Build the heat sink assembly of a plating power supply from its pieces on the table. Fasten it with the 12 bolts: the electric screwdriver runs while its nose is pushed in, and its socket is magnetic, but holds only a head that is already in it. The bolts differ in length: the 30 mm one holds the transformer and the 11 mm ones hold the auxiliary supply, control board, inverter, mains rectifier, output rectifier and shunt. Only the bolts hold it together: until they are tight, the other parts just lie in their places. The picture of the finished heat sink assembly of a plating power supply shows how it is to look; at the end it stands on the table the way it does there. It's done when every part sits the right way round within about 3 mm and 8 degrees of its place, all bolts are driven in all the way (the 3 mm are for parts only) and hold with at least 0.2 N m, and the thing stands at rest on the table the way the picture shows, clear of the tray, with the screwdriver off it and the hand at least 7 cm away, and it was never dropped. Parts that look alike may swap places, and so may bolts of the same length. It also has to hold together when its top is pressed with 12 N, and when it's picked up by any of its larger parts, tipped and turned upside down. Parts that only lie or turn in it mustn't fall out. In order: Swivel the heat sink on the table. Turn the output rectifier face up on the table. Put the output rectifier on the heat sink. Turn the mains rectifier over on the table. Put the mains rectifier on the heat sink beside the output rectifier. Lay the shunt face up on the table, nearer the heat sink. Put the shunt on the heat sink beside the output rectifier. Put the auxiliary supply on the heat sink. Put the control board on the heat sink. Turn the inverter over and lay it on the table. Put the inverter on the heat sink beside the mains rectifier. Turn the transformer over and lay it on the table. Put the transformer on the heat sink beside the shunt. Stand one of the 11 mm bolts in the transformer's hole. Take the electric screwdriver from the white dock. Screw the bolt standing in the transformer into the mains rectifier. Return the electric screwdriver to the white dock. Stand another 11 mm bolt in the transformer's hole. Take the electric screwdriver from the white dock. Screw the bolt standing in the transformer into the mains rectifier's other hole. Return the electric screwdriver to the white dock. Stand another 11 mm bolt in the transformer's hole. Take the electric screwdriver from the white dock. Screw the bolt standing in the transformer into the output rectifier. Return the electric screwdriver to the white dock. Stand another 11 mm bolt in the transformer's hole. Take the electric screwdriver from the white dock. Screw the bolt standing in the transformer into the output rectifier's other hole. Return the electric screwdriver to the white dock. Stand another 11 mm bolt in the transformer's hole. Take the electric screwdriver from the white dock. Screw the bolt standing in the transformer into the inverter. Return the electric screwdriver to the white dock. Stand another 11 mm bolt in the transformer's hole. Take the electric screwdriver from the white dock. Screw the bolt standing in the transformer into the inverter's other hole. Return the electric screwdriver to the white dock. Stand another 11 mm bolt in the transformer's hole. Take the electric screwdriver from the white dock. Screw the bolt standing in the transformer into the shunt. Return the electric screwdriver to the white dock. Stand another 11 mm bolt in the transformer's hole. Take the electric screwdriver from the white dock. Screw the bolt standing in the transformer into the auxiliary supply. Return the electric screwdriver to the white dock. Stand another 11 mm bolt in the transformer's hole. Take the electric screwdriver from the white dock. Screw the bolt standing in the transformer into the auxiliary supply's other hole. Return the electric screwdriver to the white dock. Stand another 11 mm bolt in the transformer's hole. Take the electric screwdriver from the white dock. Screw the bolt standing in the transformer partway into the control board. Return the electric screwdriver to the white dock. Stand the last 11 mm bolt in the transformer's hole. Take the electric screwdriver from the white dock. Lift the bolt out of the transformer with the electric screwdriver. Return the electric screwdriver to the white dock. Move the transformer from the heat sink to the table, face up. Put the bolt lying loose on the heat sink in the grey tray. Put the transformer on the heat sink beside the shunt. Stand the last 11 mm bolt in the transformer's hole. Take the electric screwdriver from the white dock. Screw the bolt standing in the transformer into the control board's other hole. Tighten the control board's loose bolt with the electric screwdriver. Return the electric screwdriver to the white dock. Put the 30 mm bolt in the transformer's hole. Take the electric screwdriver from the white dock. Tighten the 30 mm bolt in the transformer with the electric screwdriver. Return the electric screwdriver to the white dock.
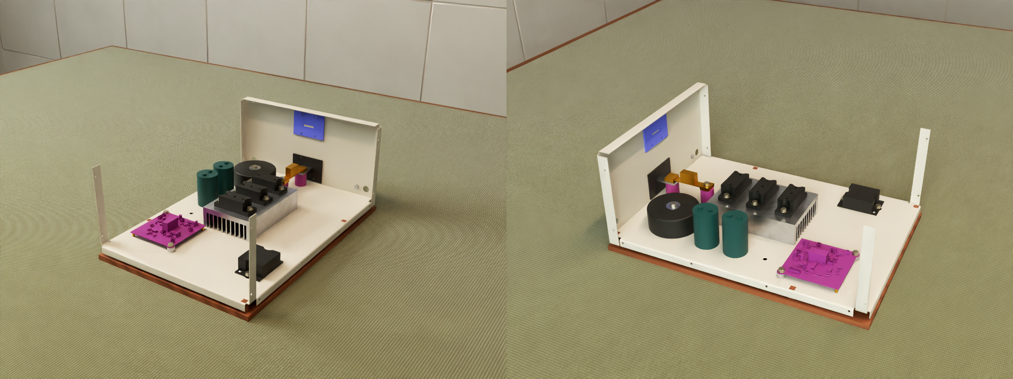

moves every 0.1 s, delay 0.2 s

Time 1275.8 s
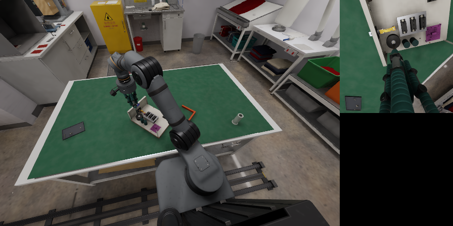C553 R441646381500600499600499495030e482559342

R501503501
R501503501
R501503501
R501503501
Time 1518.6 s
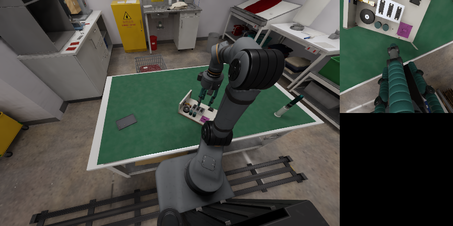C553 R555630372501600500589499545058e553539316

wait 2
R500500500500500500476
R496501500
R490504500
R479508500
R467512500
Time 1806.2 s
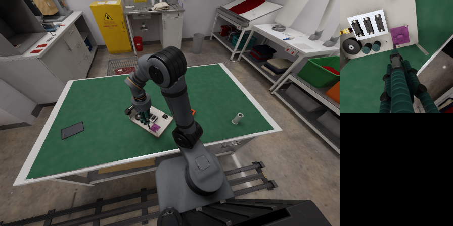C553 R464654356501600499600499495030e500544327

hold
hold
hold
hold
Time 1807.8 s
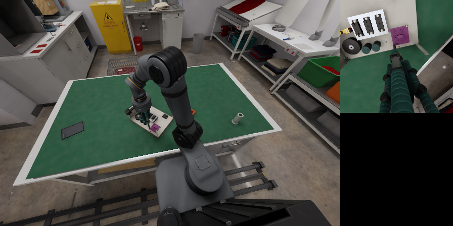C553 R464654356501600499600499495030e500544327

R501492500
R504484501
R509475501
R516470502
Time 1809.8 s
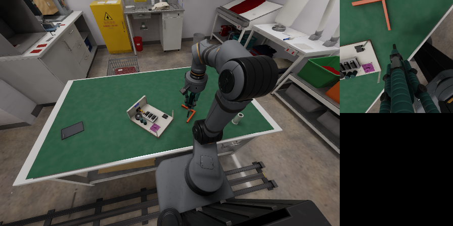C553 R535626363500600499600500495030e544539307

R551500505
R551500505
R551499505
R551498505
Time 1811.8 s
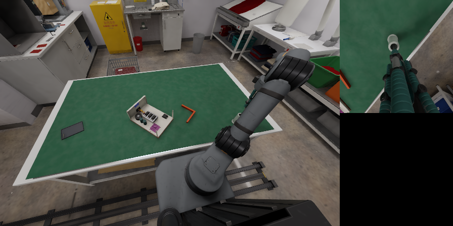C553 R632642374500600500600500495030e594552331

R498525500
R498519500
R499513500
R499508500
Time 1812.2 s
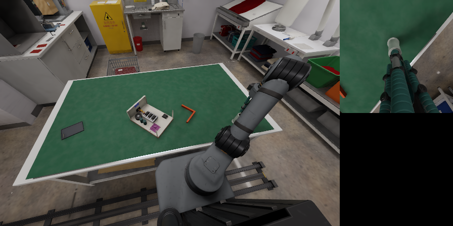C553 R632654374500600500600500495030e596555334

R499504500
R500501500
hold
hold
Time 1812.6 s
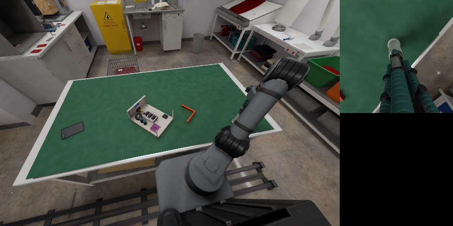C553 R631658374500600500600500495030e597556335

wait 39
R500500500500500500528
hold
hold
hold
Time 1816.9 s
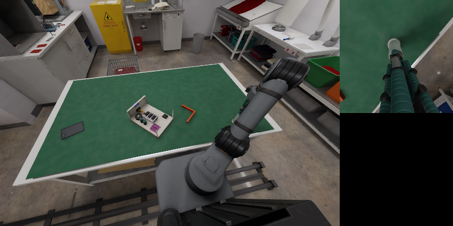C553 R631658374500600500600500495030e597556335

hold
hold
hold
hold
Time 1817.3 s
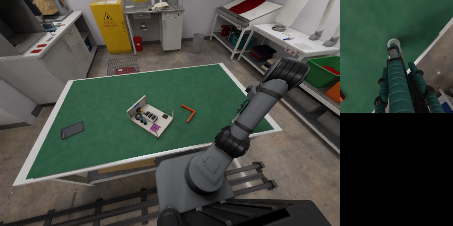C553 R631658374500600500600500495058e597556335

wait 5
R500499500
R500496500
R500488500
R500479500
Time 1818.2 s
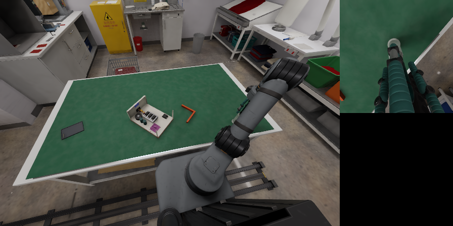C553 R631658374500600500600500495058e597556335

R500468500
R500460500
R498458500
R495461500500498500500
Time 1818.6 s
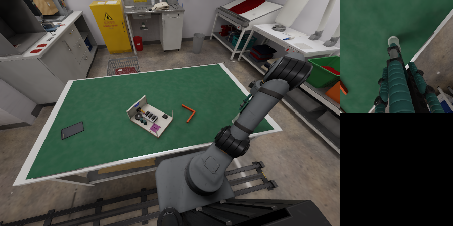C553 R631646374500600500600500495058e595554333

R486469500499495500500
R475477500499491500500
R463487500499487500500
R454496499499484500500e476487488
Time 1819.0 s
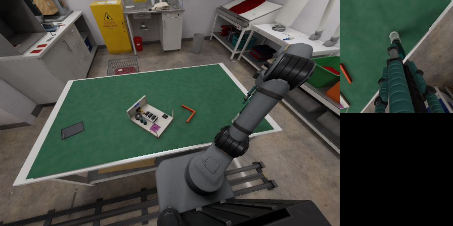C553 R627631374500600501600500500058e590550329

R449500499499482501500
R449500498499482501500
R448500499500482501500
R448499499500482501500
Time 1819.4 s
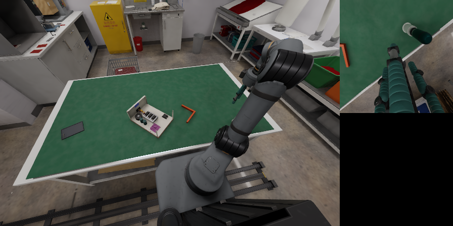C553 R607629374501600500597499525058e579544324

R449499499499482501500
R450500499499482501500
R449500500499482501500
R449500499499482501500
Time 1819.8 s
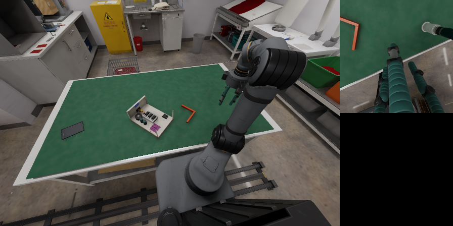C553 R584629373501600500586499551058e568541319

R452500499499484501500
R458500500500486501500
R469500500500489501500
R480500500500492501500
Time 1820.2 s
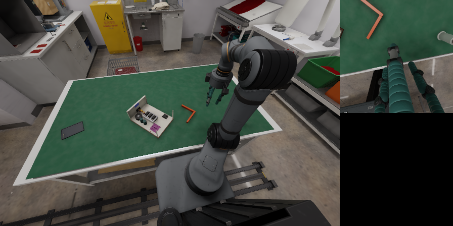C553 R563629372501600500570500571058e559540316

R491500500
hold
R500500500
hold
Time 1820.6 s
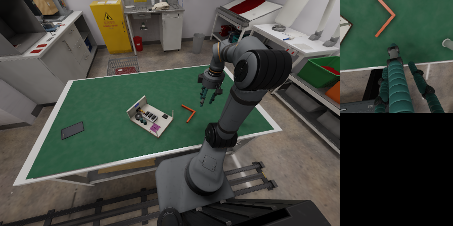C553 R556629372500600500563500578058e556539315

hold
B500502500
B500508500
B500517500
R498500500 B500527500
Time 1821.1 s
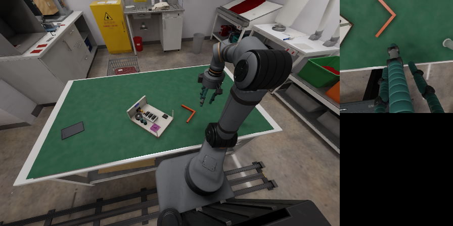C553 R555629372500600500563500578058e556539315

B501536500
B501543500
B501550500
B502556500
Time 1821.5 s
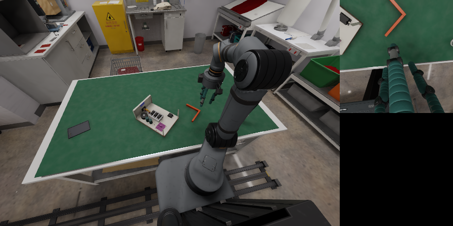C553 R555629372500600500563500578058e558539316

B501561500
B501564500
B502566500
B501568500
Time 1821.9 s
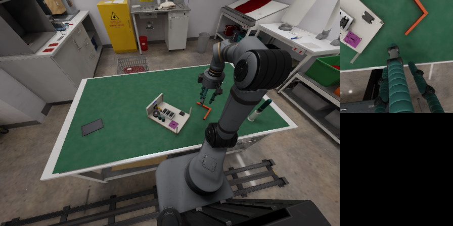C553 R555629372500600500563500578058e556539315

B501568500
B502567500
B502565500
B501561500
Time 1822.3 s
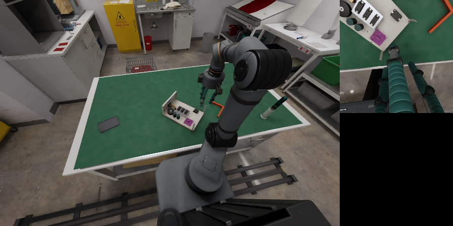C553 R556629372500600500563500578058e556539316

B501556501
B501550501
B501544500
B501536500
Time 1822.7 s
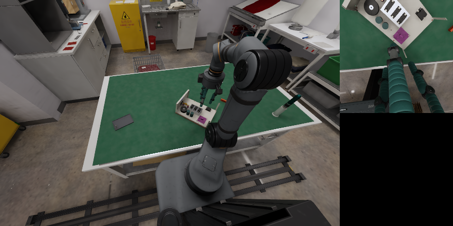C553 R556629372500600500563500578058e559539316

B500528500
B500519500
B501510500
hold
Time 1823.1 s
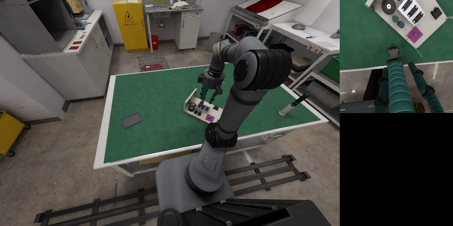C553 R556629372500600500563500578058e558539316

hold
hold
hold
hold
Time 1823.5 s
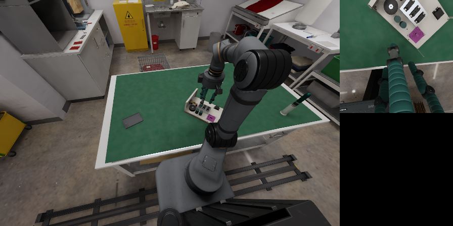C553 R555629372500600500563500578058e556539315

hold
hold
hold
hold
hold
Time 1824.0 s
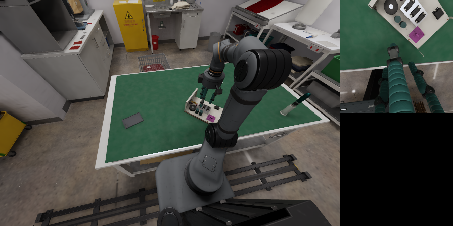C553 R556629372500600500563500578058e556539315

hold
R500500500500500500476
R496501500
R491503500
R480507500
R468512499
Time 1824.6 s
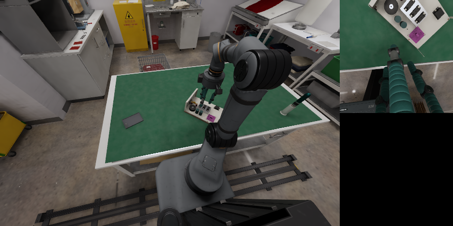C553 R555629372500600500563500578048e556539315

R459515499
R455516500
R453517500
R452518500
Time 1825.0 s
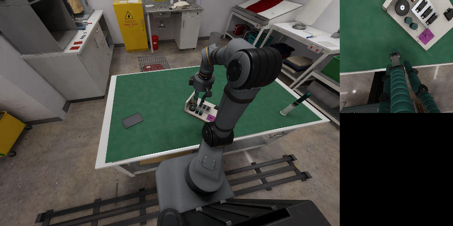C553 R542634372500600500563500578034e551539317

R451518499
R451517500
R452517499
R452518499
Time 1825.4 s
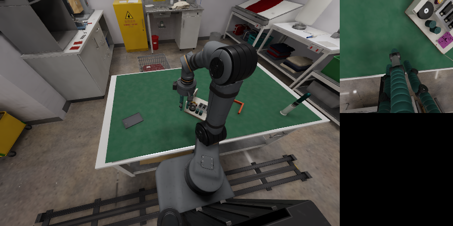C553 R521642372501600500563500577034e540540324

R452518499
R451517500
R452516500
R453517499
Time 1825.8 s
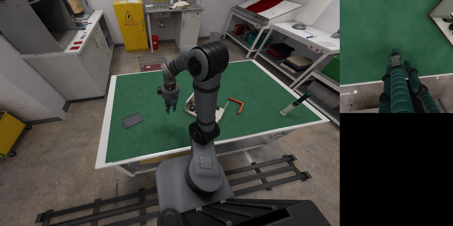C553 R500650371501600499563500577034e526543331

R452518499
R451518500
R452518500
R453518500
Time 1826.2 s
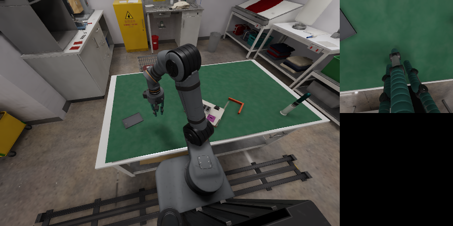C553 R479657371501600499563499577034e509547337

R453518500
R453518500
R452518500
R452518500
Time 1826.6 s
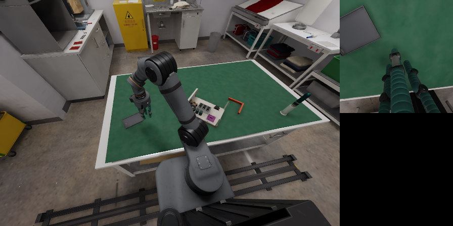C553 R458666370502600499563500577034e492555341

R452518501
R452518501
R455516501
R458515501
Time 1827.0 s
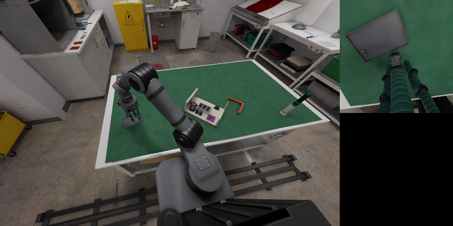C553 R437674370502600499563500577034e475566342

R467512501500500502500
R478508501
R489503502
R496500502501500501500
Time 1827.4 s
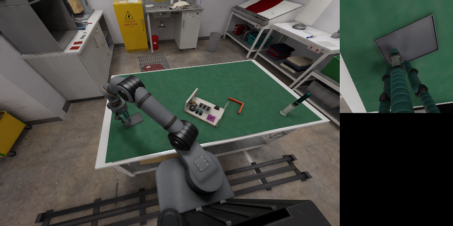C553 R419681369501600499563500577034e462579342

hold
hold
hold
hold
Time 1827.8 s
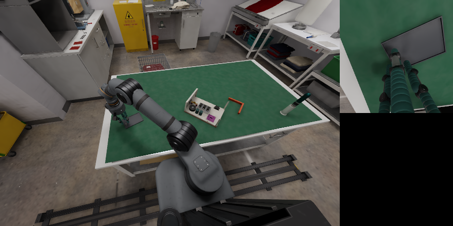C553 R416681370500600499563500577034e460581342

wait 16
R500501500
R501502501
R502504502
R503506503
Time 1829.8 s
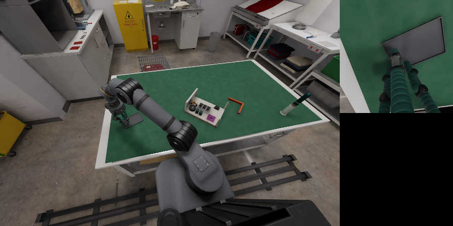C553 R416682370500600499563500577034e460581342

R502507503500499500500
R501506502
R501505501
R501504500
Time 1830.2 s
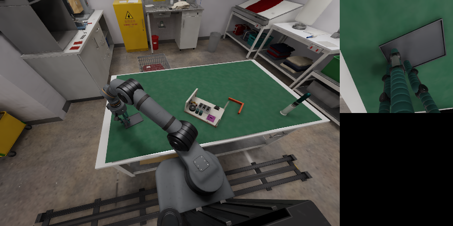C553 R417684371500600499563500578034e460582343

R501502500
R501501501
R502500502
R504500502
